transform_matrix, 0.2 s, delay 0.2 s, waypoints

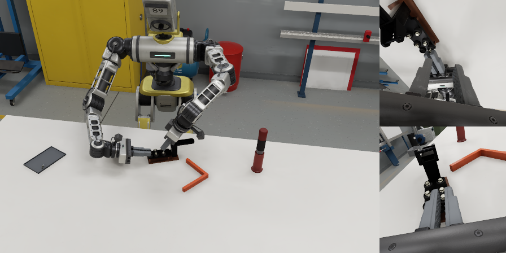R 501 -35 52, -17 97 -19, 98 18 0, 8. L 560 50 148, -19 -46 -87, 93 -37 0, 32. Base. Camera 1684 150 1055, -81 -1 -59, -3 100 2
right matrix: -0.031 0.984 -0.173 0.501 0.189 0.176 0.966 -0.035 0.982 -0.003 -0.191 0.052; gripper: 0.008
left matrix: 0.324 0.927 -0.187 0.560 0.803 -0.374 -0.463 0.050 -0.499 0.000 -0.866 0.148; gripper: 0.032
base: 0.000 0.000 0.000

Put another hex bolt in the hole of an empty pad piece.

right matrix: -0.026 0.985 -0.173 0.501 0.195 0.175 0.965 -0.035 0.980 -0.009 -0.197 0.052; gripper: 0.009
left matrix: 0.335 0.923 -0.189 0.559 0.800 -0.385 -0.461 0.050 -0.498 0.003 -0.867 0.147
